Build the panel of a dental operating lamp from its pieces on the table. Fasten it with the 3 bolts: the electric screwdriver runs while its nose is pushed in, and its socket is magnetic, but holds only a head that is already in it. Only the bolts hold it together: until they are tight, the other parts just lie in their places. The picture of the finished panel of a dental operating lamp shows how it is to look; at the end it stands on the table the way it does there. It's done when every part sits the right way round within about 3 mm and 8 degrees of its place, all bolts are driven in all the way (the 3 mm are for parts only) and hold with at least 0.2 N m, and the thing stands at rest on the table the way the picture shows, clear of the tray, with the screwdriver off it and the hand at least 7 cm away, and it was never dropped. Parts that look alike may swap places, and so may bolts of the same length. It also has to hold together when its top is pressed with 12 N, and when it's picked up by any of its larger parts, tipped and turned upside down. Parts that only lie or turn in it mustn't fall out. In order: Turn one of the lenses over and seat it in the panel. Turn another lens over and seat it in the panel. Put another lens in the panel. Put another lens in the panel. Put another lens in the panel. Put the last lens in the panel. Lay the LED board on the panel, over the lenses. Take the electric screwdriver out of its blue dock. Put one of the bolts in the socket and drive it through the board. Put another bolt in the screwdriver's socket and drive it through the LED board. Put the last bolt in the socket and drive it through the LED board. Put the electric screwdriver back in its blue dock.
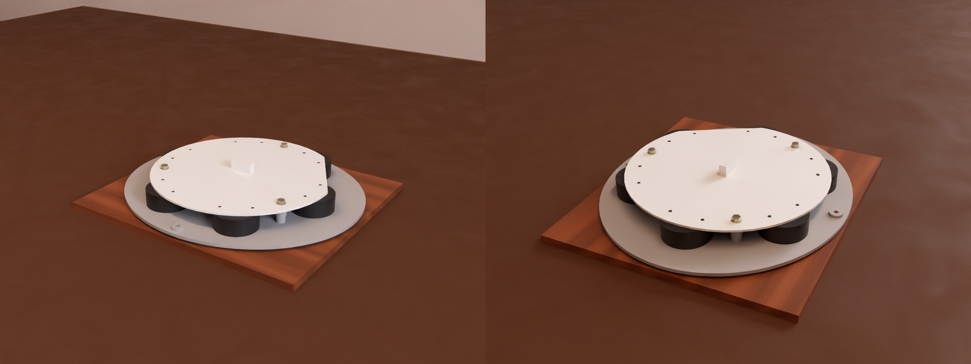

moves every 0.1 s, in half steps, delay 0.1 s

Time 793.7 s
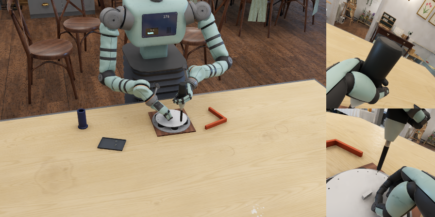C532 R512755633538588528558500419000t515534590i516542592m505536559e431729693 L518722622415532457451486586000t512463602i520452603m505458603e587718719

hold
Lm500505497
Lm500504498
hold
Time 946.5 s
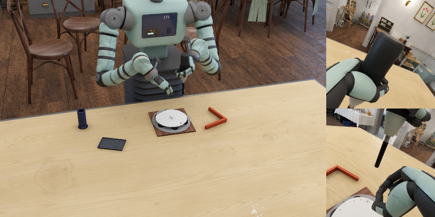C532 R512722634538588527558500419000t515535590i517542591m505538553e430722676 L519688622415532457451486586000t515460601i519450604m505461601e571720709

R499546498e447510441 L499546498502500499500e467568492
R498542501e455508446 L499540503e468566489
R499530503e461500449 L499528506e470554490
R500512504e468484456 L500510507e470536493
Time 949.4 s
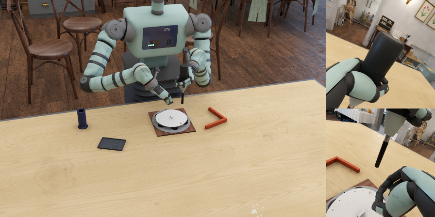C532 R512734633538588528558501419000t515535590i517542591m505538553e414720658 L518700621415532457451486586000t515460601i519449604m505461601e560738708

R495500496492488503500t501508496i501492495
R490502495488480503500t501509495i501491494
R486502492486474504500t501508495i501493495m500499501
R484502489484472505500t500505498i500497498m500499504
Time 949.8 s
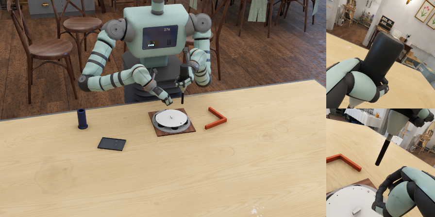C532 R510735632533591526568496427000t515535590i517542591m505538553e412719658 L518700621415532457451486586000t515460601i519449604m505461601e560738708

R483502487483470506500t500498500i499504500m500500506
R481502488482468504500t500498501i499504501m500499508
R482502490482468504500t500495501i499505501m500498504
R483502487483470506500t500498500i500501500m500499503
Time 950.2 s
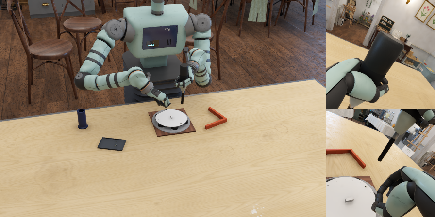C532 R505736628523595519585490448000t515533590i516546592m506536560e407714656 L518700621415532457451486586000t515460601i519449604m505461601e560738708

R483502487483470506500t500497500i500503500m500500502
R482502490481468507500t500499500i500501500
R482502490481468507500t500498500i499502500
R484504489482470504500t500499500
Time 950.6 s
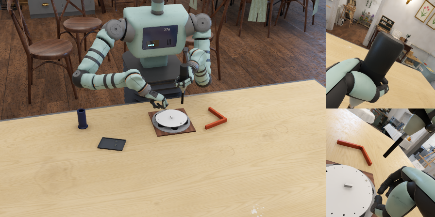C532 R501737625516598511594488469000t515531590i516548592m506536562e406712655 L518700621415532457451486586000t515460601i519449604m505461601e560738708

R482504490482470504500t500498500i499502500 Lt501490495
R480502491483468506500t500499500i500501500
R482502490483468506500t500498500i500501500
R482504490483470506500i500501500e504500495 Lt500491496
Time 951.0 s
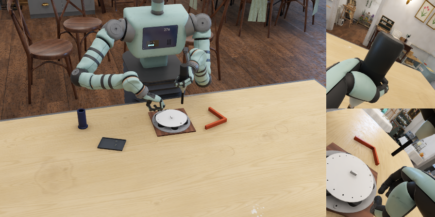C532 R497738622511599500599489494001t514530590i515549592m506536562e405709655 L518700621415532457451486586000t515459600i519449604m505461601e560738708

R481504488484468508500
R480502487486468508500
R480500487489468509500
R480500487490466511500
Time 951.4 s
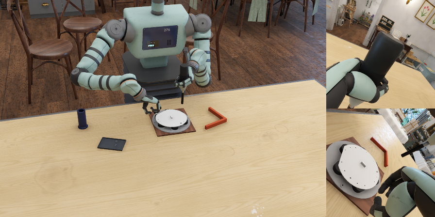C532 R493740618507599491598495520002t514529590i515550592m506536562e405708653 L518700621415532457451486586000t515459601i519449604m505461601e560739707

R480500487491466512500
R480500487491468512500
R479500485491468512500
R477502486493466511500
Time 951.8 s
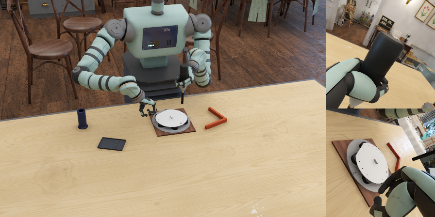C532 R488741615501599485589505544002t514529590i515550592m506536562e407704650 L518700621415532457451486586000t515459600i519449604m505461601e560739707

R478500488493466511500
R478500488491468512500
R478502488491468512500
R479502485491466512500
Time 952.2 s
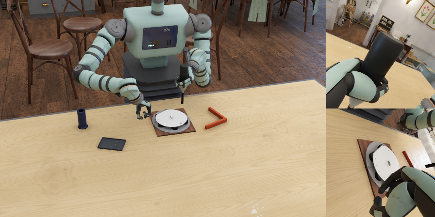C532 R482742611498598479574516565002t514529590i515550592m506536562e409701647 L518700621415532457451486586000t515459600i519449604m505461601e560739707

R480502487491466512500
R480500487491466512500
R479500489491466512500
R478500488491468512500
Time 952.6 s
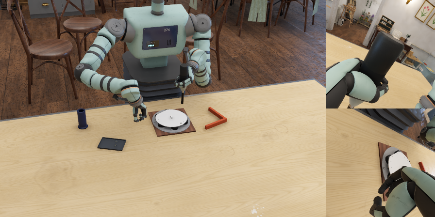C532 R477743607495596471549527583002t514529590i515550592m506536562e413698644 L518700621415532457451486586000t515459600i519449604m505461601e560739707

R478500488491468512500
R478500488491466512500
R478502488493466511500
R480502487496466509500
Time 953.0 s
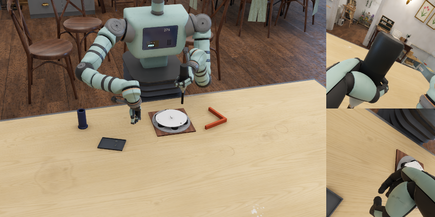C532 R472744604495593465527535590002t514529590i515550592m506536562e414696643 L518700621415532457451486586000t515459600i519449604m505461601e560739707

R480502487501466509500 Lt500492497
R481504488504468507500
R480506487509468506500
R480506487510466508500 Lt500491496
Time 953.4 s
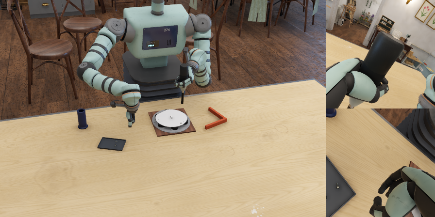C532 R468746600499594466501534594002t514529590i515550592m506536562e416695641 L518700621415532457451486586000t515460601i519450604m505461601e560739707

R480506487511466507500
R482506485510466505500
R483506487510466505500
R483506487509466506500
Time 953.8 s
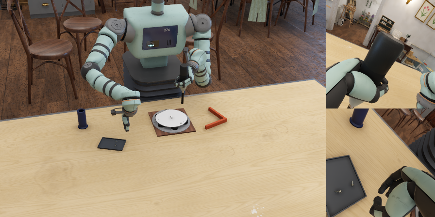C532 R463748597503597475474525593002t514529590i515550592m506536562e421694639 L518700621415532457451486586000t515459601i519449604m505461601e560739707

R483506487509466506500
R482506485511466507500e531486490
R482506485511466507500
R480506487509466506500e532488492
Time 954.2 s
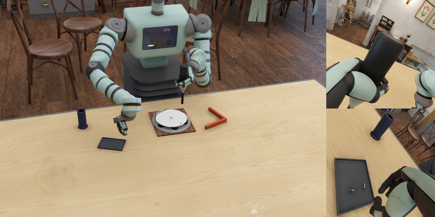C532 R459751593504599485450515585002t514529590i515550592m506536562e427692637 L518700621415532457451486586000t515459601i519449604m505461601e560739707

R480508487509466506500
R480504487509466506500e532496494
R484506489510468505500
R485504488509472506500
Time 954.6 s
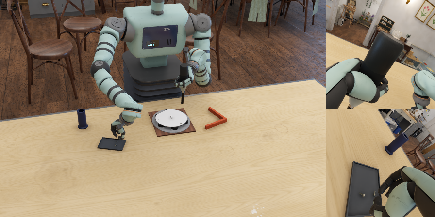C532 R454753590502600494429506570002t514529590i515550592m506536562e433691636 L518700622415532457451486586000t515459601i519449604m505461601e560738708

R489504493506478506500
R492500498505484504500
R496498500501490502500
hold
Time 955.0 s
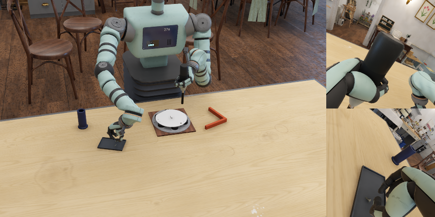C532 R452754588500600500419500558002t514529590i515550592m506536562e437692636 L518700621415532457451486586000t515459601i519449604m505461601e560738708

R500494504500500500500
Lm500504498
hold
hold
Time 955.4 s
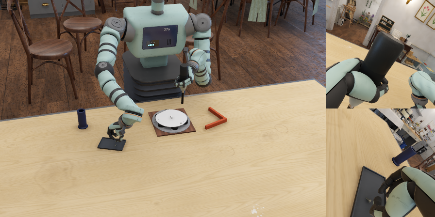C532 R452754588500600500418500557002t514529590i515550592m506536562e437692636 L518700621415532457451486586000t515459601i519450604m505461601e560738708

Lm499503498
hold
hold
Li499504499m500503499
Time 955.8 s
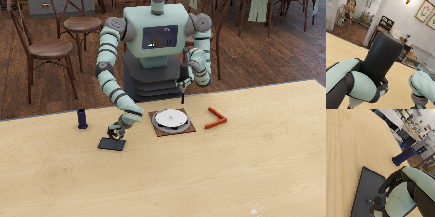C532 R452754588500600500418500557002t514529590i515550592m506536562e437692636 L518700621415532457451486586000t515459601i520449604m504461600e560738708

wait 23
Lt500492497
hold
hold
Lt500491496i500503499
hold
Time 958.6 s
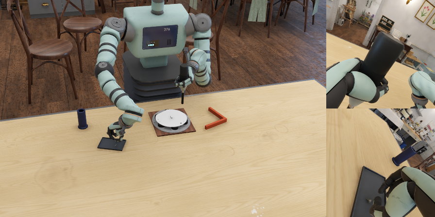C532 R452754588500600500418500558002t514529590i515550592m506536562e437692636 L518700621415532457451486586000t515459601i519450603m505461601e560738708

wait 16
R500496504
R499504503500498500500
R497516502
R498524501498496501500
R498526501
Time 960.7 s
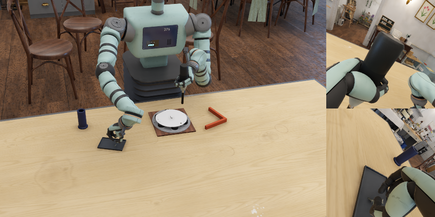C532 R451757588500600500418500557002t514529590i515550592m506536562e438694637 L518700622415532457451486586000t515459601i519450603m505461601e560738708

R499520503
R500512504499498498500
R500506504 Lt501491497
R500504504
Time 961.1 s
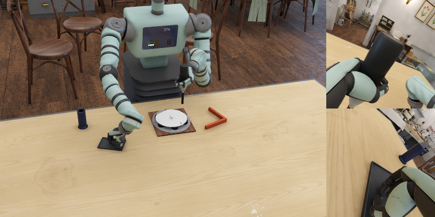C532 R451762587500600500416500555002t514529590i515550592m506536562e442697638 L518700621415532457451486586000t515459601i519450603m505461601e560738708

R500500504498500501500
hold
hold
Lt500490496
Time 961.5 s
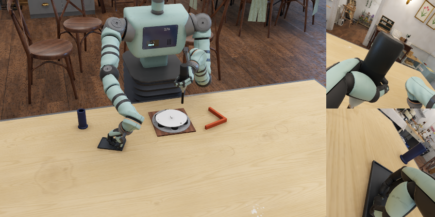C532 R451763587499600499416500555002t514529590i515550591m506536562e442697638 L518700622415532457451486586000t515460601i519450604m505461601e560738708

hold
hold
Rt500500501
Ri499501502
hold
hold
hold
Rt501499501
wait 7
Rt500499500
hold
Ri499502502 Lt500490495
hold
R499498506
hold
hold
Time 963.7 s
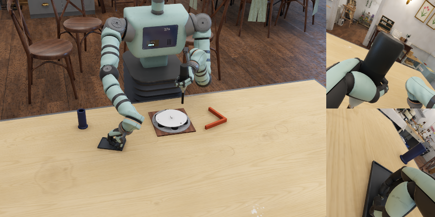C532 R451763587499600499416500555002t515528591i515550592m506536562e442697638 L518700622415532457451486586000t515459601i519450604m505461601e560738708

hold
Rt500504500i500497501
Rt500505500i501495500
Rt500505500
Rt500504500i501495500
Rt500503500
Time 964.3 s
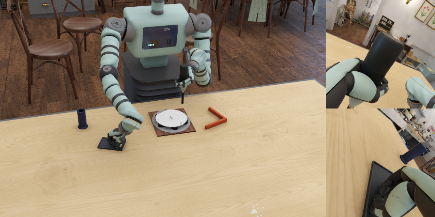C532 R451763587500600499416500555000t515532590i516546591m506536562e442697638 L518700622415532457451486586000t515459600i519450604m505461601e560738708

Rt500498500i499500500
Rt500501499i500498499m500500499
Rm500500498
Rm500500497
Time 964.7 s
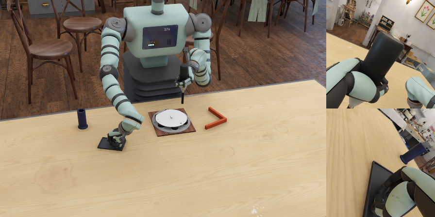C532 R451763587500600499416500555000t515533590i516544591m506536562e442697638 L518700622415532457451486586000t515459600i519450604m505461601e560738708

Rm500500497
Rm500500497
hold
Rm500500498
Lt500491497
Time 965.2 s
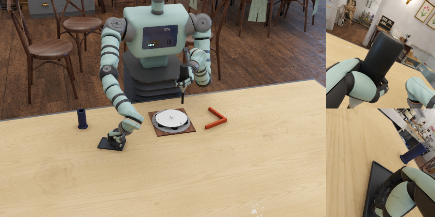C532 R451763587500600499416500555000t515533590i516544591m506537557e442697638 L518700622415532457451486586000t515459601i519450604m505461601e560738708

hold
hold
Lt501490496
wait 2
R501494506
R501488506i500499500m500500501
R499480506t500501500
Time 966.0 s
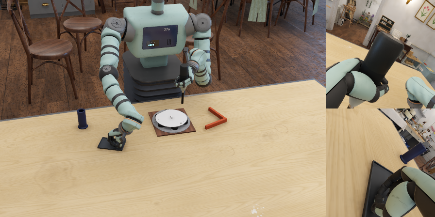C532 R451762587500600499416500555000t515533590i516544591m506537557e442697638 L518700621415532457451486586000t515460601i519450604m505461601e560738708

R500476504m500500502
R499478506
R501484506 Lt500490495
R500490504
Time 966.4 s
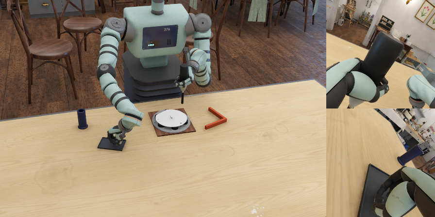C532 R451759587500600499416500555000t515533590i516544592m506536559e439695637 L518700622415532457451486586000t515460601i519450604m505461601e560738708

hold
Lt500491496
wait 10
Ri500498499
hold
R500492504 L499496498502498499500
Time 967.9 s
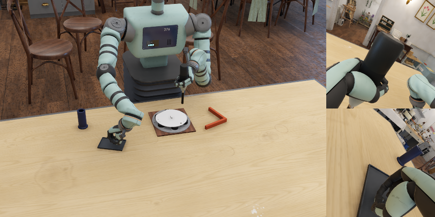C532 R451759587500600499416500555000t515533590i516544592m506536559e439695637 L518700621415532457451486586000t515459601i519450604m505461601e560738708

R500488504 L499496491503498501500e504498488
R501484506502502499500 L498500482506498506500e516494481
R504480507501504497500 L498504473508494509500e521488477
R509478506501510497500 L495506461510492513500e525480473
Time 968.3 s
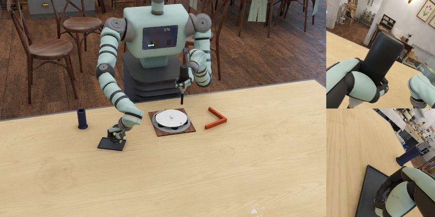C532 R451757587500600500417500555000t515533591i516544592m506536559e438695637 L518700619415531457450483585000t515459601i519450604m505461601e561737706

R512474509501514494500 L495510449514490515500e527474464
R518470510502518492500 L493514439516488518500e525468456
R521468511503522489500 L491516428518486522500e518462453
R523470514503528486500 L490518426519484523500e512458450
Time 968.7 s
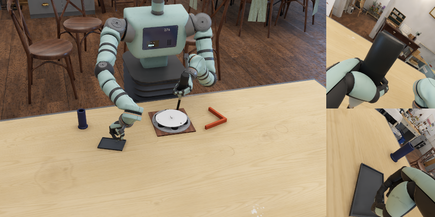C532 R454752588504600500423503563000t515533591i516544592m506536559e437691636 L516703607415525454448468579000t515459601i519450604m505461601e566732698

R527472514503532486500 L491520428519484523500e510456452
R528474515503532486500 L490522431521484522500e506454452
R529474517503532486500 L491524435520484521500e496454455
R529478517502534485500 L491524444517486520500
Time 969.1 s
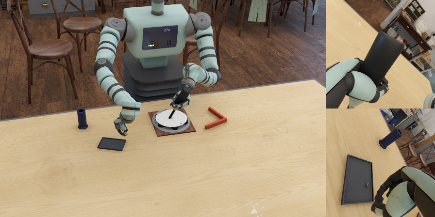C532 R461747590514599500440509579000t515533591i516544592m506536559e436687635 L513709590416516448448447567000t515459601i519450604m505461601e568723688

R531482516504534483500 L492522456513488518500
R532488518504532483500 L491518470510492513500
R534492517502532485500 L493514481509494506500
R534494517503534486500 L495510491505496504500
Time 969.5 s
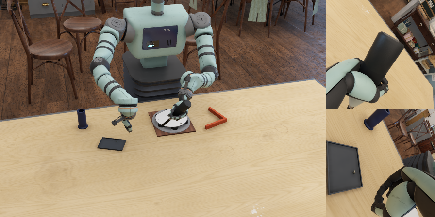C532 R468744593525597497463512592000t515533590i516544592m506536559e432686635 L511714579419511442451433556000t515459601i519450604m505461601e563717682

R534496517503532486500 L497504499
R537498517502532485500 L499500503502498499500
R535502518502534485500 L499496503502498499500
R534506517502534485500
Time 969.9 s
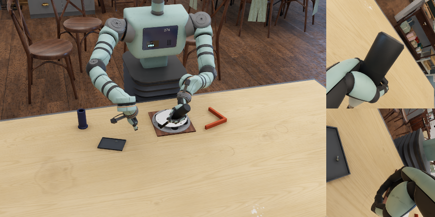C532 R477744596535593491492513599000t515533590i516544592m506536559e426690637 L510717577420511441451431553000t515459601i519450604m505461601e561717681

R536510516502532485500e483520511
R533514515502532485500 L502496503
R528518515502532485500
R528520515502532485500
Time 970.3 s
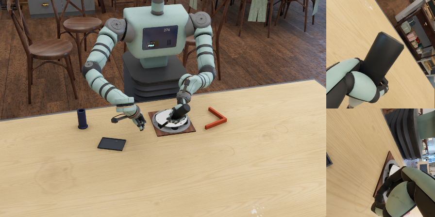C532 R484746598541590484516510598000t515533590i516544592m506536559e422694639 L510717577420511441451431553000t515459601i519450604m505461601e561717681

R528524515502532485500
R526524515502532485500
R525520513500528486500
R521516511500524488500
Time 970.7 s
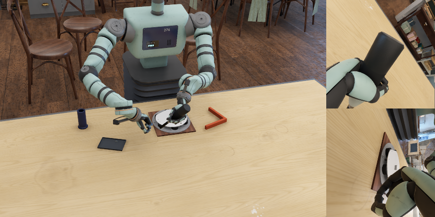C532 R490751600545586476540505591000t515533590i516544592m506536559e417701644 L510717577420511441451431553000t515459601i519450604m505461601e561717681

R516512511501520490500
R512508509500514493500
R509504506500510496500
hold
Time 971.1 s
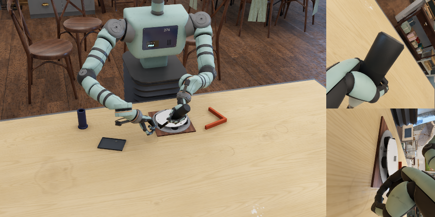C532 R494755601547583469554501584000t515533590i516544591m506536559e414706647 L510717577420511441451431553000t515459601i519450604m505461601e561717681

R502498503
hold
R502496503500500500500
hold
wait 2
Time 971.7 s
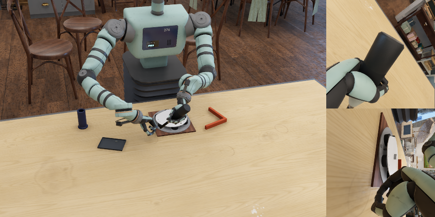C532 R495755602547582468556500583000t515533590i516544591m506536559e414707648 L510717577420511441451431553000t515459601i519450604m505461601e561717681

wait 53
L501500506502496499500
L500504507505492497500
L497512511507486493500
L497518514509480492500
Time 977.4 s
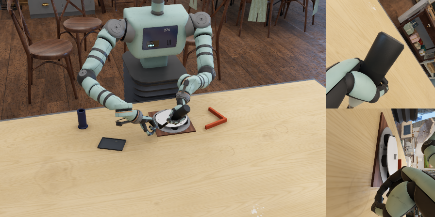C532 R495755602547582468556500583000t515533590i516544591m506536559e414707648 L510718577423513438448430549000t515459601i519450604m505461601e560717682

L497518514509478492500
L496520512509480492500e486498500
L495518510509486495500
L495514510e500494496
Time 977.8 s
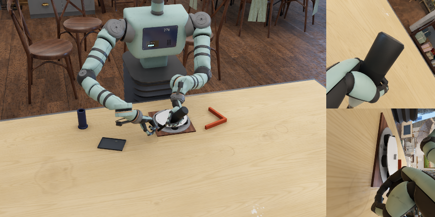C532 R495755602547582468556500583000t515533590i516544591m506536559e414707648 L509724579434521428438430536000t515459601i519450604m505461601e555719683

L495508510502498499500
L497502507
L499500506
hold
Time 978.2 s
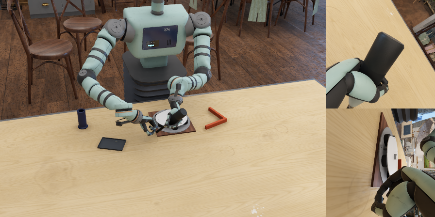C532 R495755602547582468556500583000t515533590i516544591m506536559e414707648 L508727580435522427437430534000t515459601i519450604m505461601e555720684

hold
Lt500492497
hold
hold
Lt500491496
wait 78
Lm500504498
hold
hold
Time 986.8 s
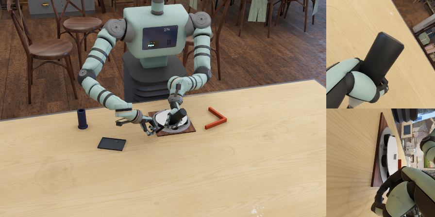C532 R495755602547582468556500583000t515533590i516544591m506536559e414707648 L508727580435522427437430534000t515459601i519450604m505461601e555720684

hold
Lm499503499
hold
hold
Lm499504498
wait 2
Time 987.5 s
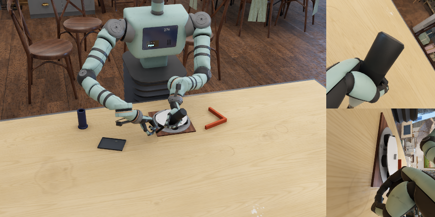C532 R495755602547582468556500583000t515533590i516544591m506536559e414707648 L508727580435522427437430534000t515459601i519450604m505461601e555720684

hold
hold
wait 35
R503494498
R507490493
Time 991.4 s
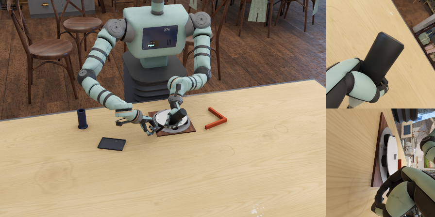C532 R495755601547582468556500583000t515533590i516544591m506536559e414707648 L508727580435522427437430534000t515459601i519450604m505461601e555720684

R512488493
R512486493
R509486495
R504488500
